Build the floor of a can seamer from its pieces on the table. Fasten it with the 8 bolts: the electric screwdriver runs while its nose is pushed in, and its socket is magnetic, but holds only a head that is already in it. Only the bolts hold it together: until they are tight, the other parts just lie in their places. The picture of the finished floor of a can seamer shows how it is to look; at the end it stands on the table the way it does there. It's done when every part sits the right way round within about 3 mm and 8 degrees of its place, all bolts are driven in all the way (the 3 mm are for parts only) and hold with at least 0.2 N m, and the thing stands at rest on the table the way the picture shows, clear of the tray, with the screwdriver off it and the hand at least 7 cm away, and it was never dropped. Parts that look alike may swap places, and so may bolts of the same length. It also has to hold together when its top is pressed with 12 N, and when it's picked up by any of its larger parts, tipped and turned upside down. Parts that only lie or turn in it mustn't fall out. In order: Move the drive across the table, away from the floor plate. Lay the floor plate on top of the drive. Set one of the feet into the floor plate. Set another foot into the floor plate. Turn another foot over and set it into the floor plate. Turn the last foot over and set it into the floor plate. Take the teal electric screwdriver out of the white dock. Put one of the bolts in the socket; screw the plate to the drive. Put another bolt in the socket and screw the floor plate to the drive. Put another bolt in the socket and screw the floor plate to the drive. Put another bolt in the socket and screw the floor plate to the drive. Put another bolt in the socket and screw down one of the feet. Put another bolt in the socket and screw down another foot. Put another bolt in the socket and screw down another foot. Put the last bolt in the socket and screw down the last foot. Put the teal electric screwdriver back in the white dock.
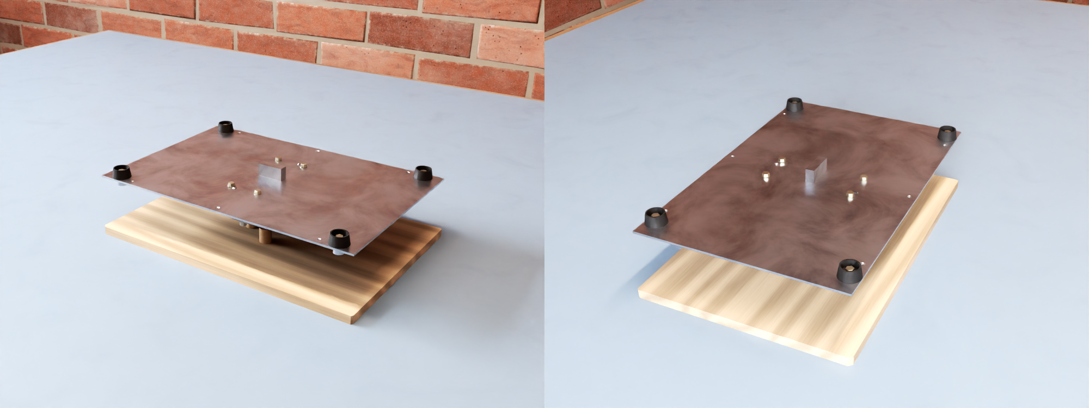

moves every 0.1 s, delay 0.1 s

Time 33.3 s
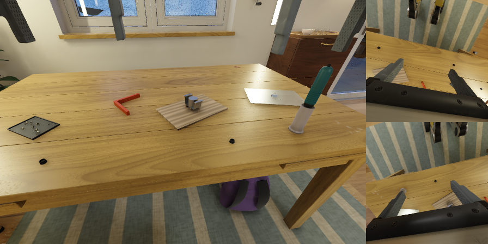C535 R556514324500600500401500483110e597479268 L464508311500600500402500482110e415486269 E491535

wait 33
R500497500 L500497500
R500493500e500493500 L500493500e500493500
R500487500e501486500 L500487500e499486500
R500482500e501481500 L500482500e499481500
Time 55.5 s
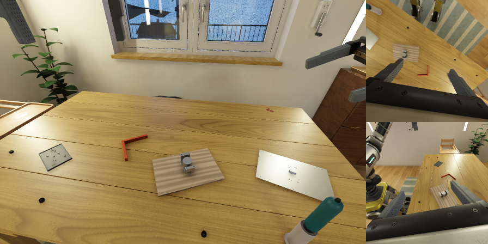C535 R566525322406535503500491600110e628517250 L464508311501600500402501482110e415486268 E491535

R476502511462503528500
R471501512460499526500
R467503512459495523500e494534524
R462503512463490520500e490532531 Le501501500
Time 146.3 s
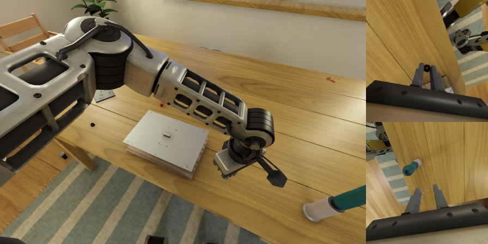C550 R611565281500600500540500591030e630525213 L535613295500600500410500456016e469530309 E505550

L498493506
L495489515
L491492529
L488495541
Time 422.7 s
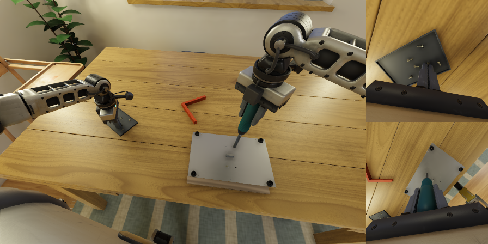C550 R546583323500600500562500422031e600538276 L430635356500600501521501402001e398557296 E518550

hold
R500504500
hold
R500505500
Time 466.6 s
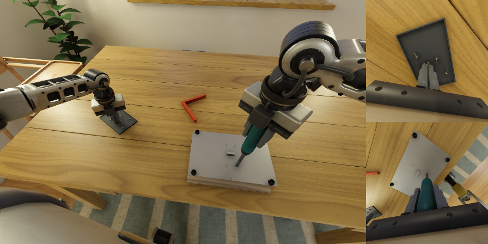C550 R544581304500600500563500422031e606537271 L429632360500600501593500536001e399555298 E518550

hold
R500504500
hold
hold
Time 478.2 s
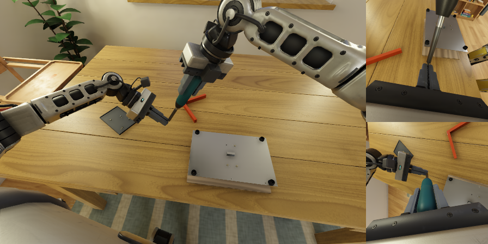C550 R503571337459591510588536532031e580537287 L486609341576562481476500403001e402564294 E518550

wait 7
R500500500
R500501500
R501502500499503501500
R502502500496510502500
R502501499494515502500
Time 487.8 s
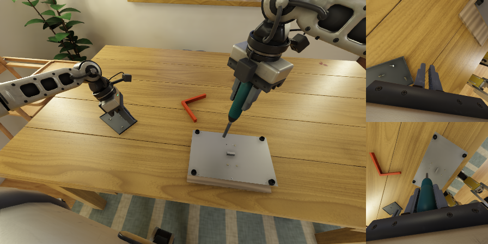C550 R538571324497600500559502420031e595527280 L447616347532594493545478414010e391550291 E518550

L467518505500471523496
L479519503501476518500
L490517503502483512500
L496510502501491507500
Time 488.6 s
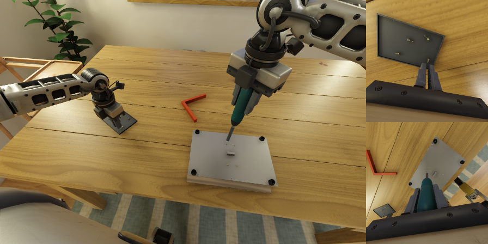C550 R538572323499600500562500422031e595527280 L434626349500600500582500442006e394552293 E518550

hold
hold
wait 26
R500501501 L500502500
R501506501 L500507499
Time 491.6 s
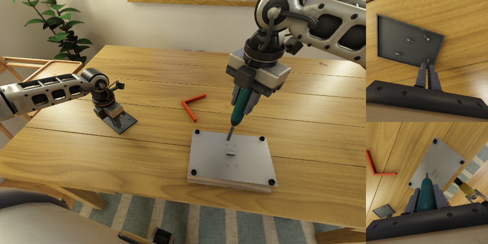C550 R538573324500600500563500422031e595527280 L434626350500600500582500442006e394552293 E518550

R502509502 L501511499
R502508501 L501511500
R501505500 L500509500
R500504500 L500507500
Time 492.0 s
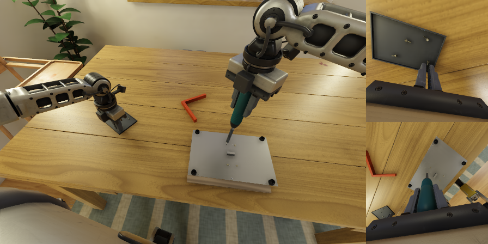C550 R539576324500600500563500422031e595529280 L434630349500600500581500442006e395554293 E518550

R500502500 L500505500
L500503500
L500501499501499500503
L500500499500499500503
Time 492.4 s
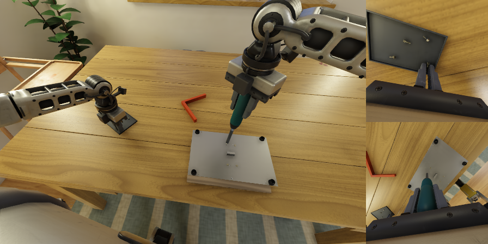C550 R539577324500600500563500422031e595530280 L434632349500600500582500443008e395554293 E518550

L500500500500500500492
hold
hold
hold
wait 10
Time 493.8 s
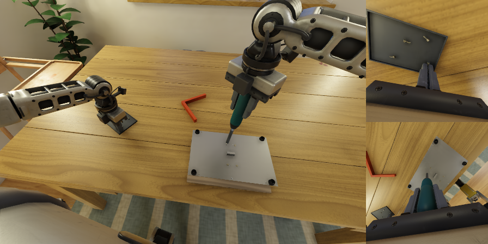C550 R539577324500600500563500422031e595530280 L434632349500600500582500443001e395554293 E518550

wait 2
R500500500
R500502499
R500502499
R500501500
R500501500
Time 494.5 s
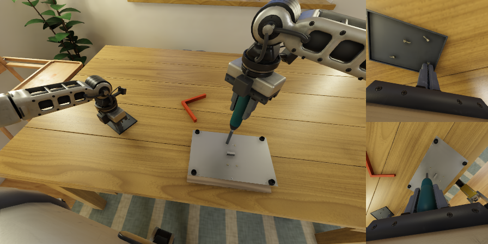C550 R539578324500600500563500422031e595530280 L434632349500600500582500443001e395554293 E518550

hold
R500500500
hold
hold
hold
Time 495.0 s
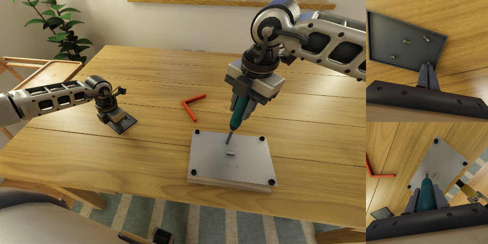C550 R539579324500600500563500422031e595530280 L434632349500600500582500443001e395554293 E518550

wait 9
R500499499
R501499498
hold
R501499499
hold
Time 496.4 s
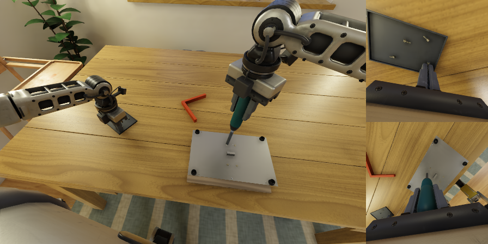C550 R539578324500600500563500422031e596530279 L434632349500600500582500443001e395554293 E518550

hold
R500500499
R500501499
hold
R500500500
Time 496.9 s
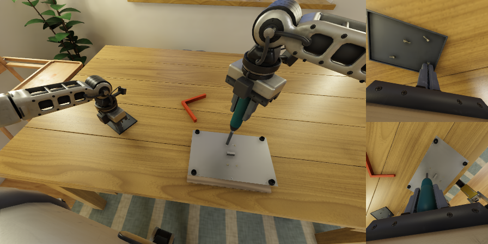C550 R539579323500600501563501422031e596531279 L434632349500600500582500443001e395554293 E518550

hold
hold
hold
Re500506499
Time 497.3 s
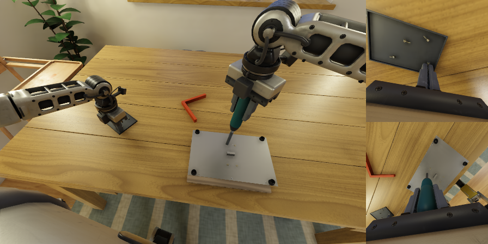C550 R539579324500600500563500422031e596531279 L434632349500600500582500443001e395554293 E518550

hold
hold
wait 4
R500500500
R499500502
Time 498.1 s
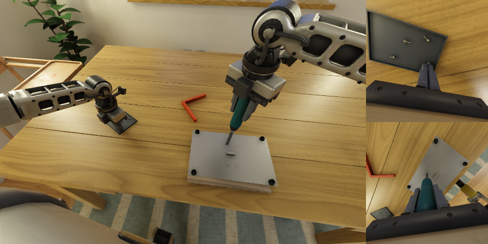C550 R539579324500600500563500422031e596531279 L434632349500600500582500443001e395554293 E518550

R498500502
R498500502
hold
R500500499
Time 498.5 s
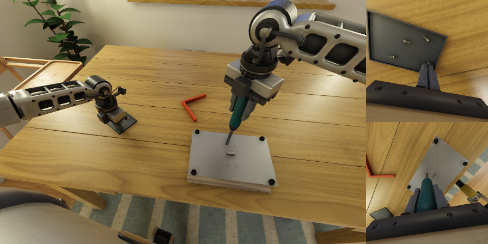C550 R539579324501600499562499422031e595531280 L434632349500600500582500443001e395554293 E518550

hold
hold
hold
R500500500
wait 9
R500502500
hold
R500503500
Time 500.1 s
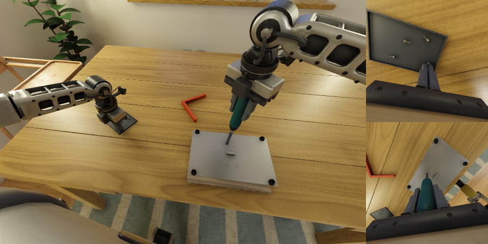C550 R539579324500600500563500422031e595531280 L434632349500600500582500443001e395554293 E518550

R500504500 L500501500
hold
hold
R500503500
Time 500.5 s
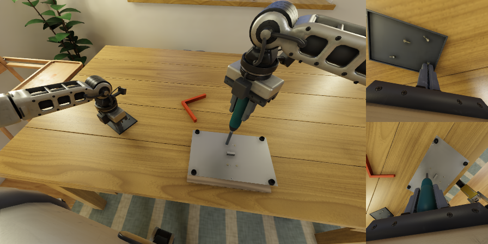C550 R539580324500600500563500422031e595532280 L434632350500600500582500443001e395554293 E518550

hold
hold
R500504500
hold
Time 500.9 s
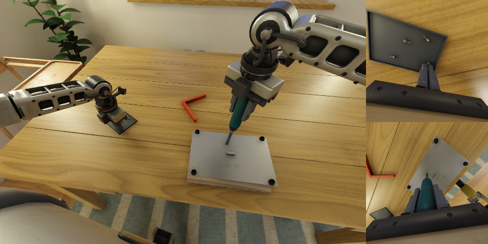C550 R539580324500600500563500422031e595532280 L434632349500600500582500443001e395554293 E518550

hold
hold
hold
hold
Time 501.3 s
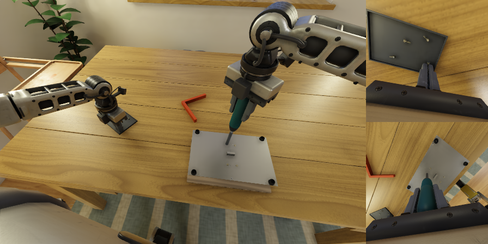C550 R539580324500600500563500422031e595532280 L434632349500600500582500442001e395554293 E518550

R500504500
hold
hold
hold
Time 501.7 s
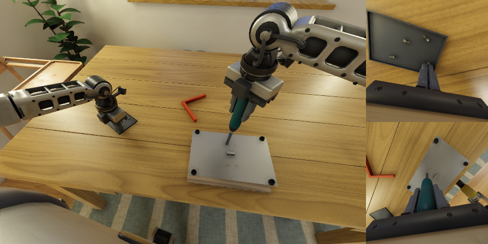C550 R539580324500600500563500422031e595532280 L434632349500600500582500443001e395554293 E518550

R500504500
hold
hold
hold
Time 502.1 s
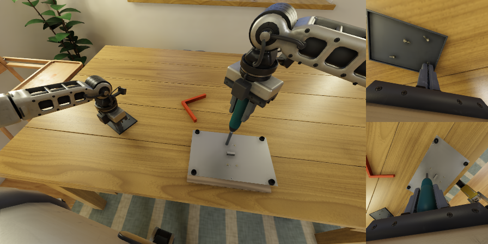C550 R539580324500600500563500422031e595532280 L434632349500600500582500443001e395554293 E518550

R500504500
hold
R500504500
hold
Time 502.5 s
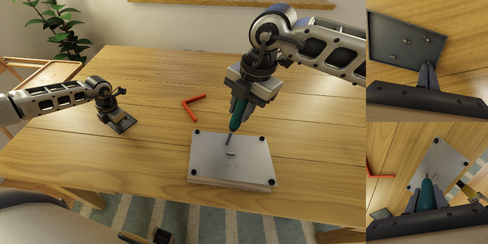C550 R539580324500600500563500422031e595532280 L434632349500600500582500443001e395554293 E518550

R500504500
hold
R500504500
hold
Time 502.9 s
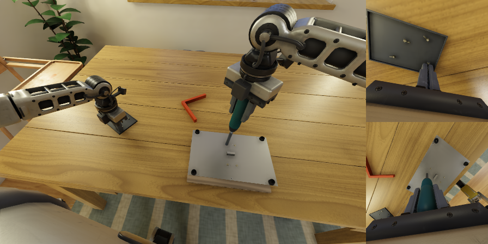C550 R539581324500600500563500422031e595532280 L434632349500600500582500443001e395554293 E518550

R500504500
hold
R500504500
hold
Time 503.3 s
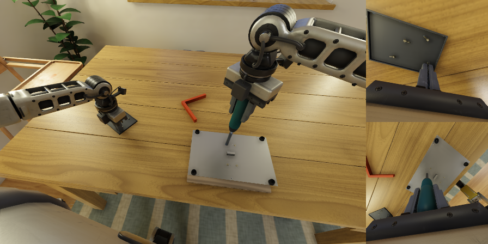C550 R539581324500600500563500422031e595532280 L434632349500600500582500443001e395554293 E518550

hold
hold
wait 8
Re500513498
Le501501499
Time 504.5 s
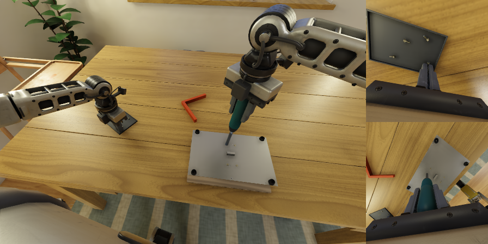C550 R539581324500600500563500422031e595534280 L434632349500600500582500443001e395554293 E518550

hold
hold
hold
hold
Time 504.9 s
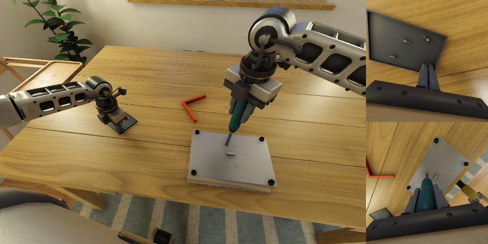C550 R539581324500600500563500422031e595536280 L434632349500600500582500442001e395555293 E518550

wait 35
R500502500 L500496500
R499497501 L501487499
R499491501500500501500 L507479499499505496500
R499487500501498502500 L519478498498515489500
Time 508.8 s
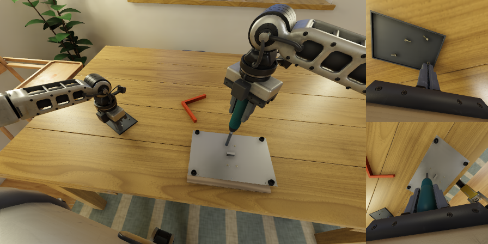C550 R539580324500600499562499422031e595535280 L436627349502600500580498440001e394553292 E518550

R496479500502495504500 L529481496498524482500
R492475502503491507500 L534484495499529477500
R482475507504487510500 L535485495501530475500
R469483512505484512500 L536485495504530474500
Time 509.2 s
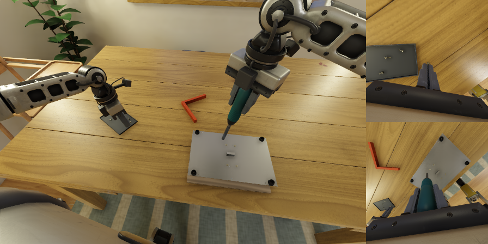C550 R535571325490599503572510431031e595533280 L449620347531595492546478414001e393553292 E518550

R458489514506484512500 L535484495507530473500
R454492516506484512500 L535482495510528472500
R455493515507485512500 L535481494512526471500
R457496512508486511500 L535483495514525471500
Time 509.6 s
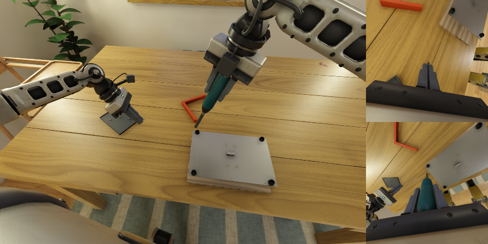C550 R516567332471595507583529451031e586534284 L465612345562577485498483402001e395557292 E518550

R463500509508488509500 L537489494513520475500
R475506507506491507500 L541496492509511485500
R488509504504494505500 L539500492504504494500
R496506501 L530502493
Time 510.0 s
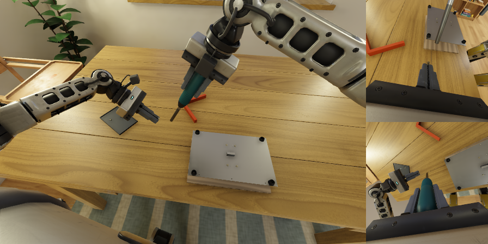C550 R504569335460591510585541467031e581538286 L482609342576562481476499403001e401564293 E518550

L518502496
hold
L502500500
hold
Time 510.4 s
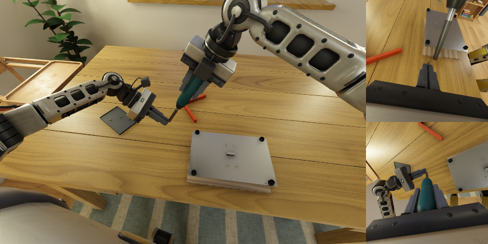C550 R504570335459591510585542467031e581539286 L487610341576562481476500403001e403565294 E518550

hold
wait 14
R500499501501498500500
R501502506504492500500
R499503510508483498500
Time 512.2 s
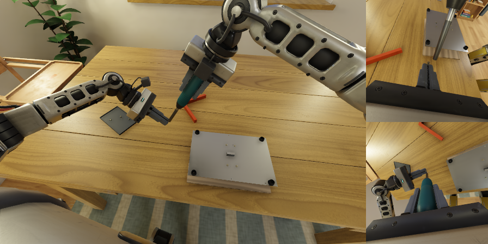C550 R504570336459591510586542473031e581539286 L486610341576562481476499403001e403565294 E518550

R500502508513471497500
R500500503517463496500
R500501501514469497500
R499502500510479498500
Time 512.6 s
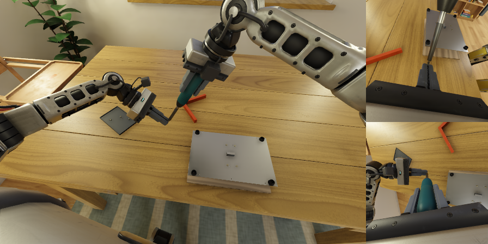C550 R504571338459591510590538522031e580539287 L486610341576562481476499403001e403565294 E518550

R498502499505490499500
R499500499502497499500
hold
hold
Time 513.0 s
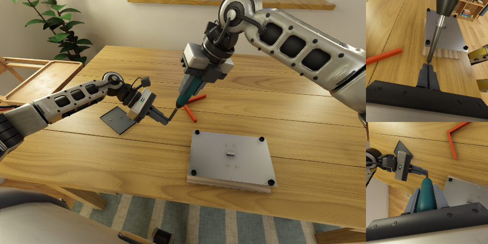C550 R503572338459591510588536532031e579539286 L486610341576562481476499403001e403565294 E518550

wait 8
R499500500
R499501500
R499501500
R500501501498503501500
R502501500496509502500
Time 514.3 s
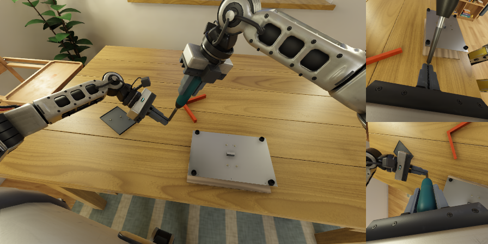C550 R503572338459591510588536532031e579539287 L486610341576562481476499403001e403565294 E518550

R502501500494514502500 L500499500
R501500500492516502500
R498500499492517501500
R497499499492517501500
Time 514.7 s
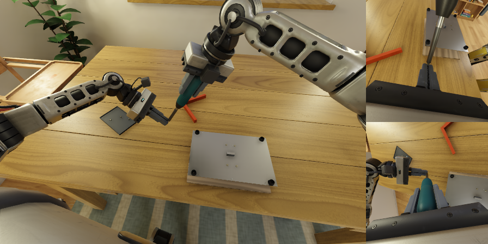C550 R503573338458590510591541509031e579539286 L486610341576562481476499403001e403565294 E518550

R498499499493516502500
R500499502492516503500
R501499502492517503500
R501500500493517502500
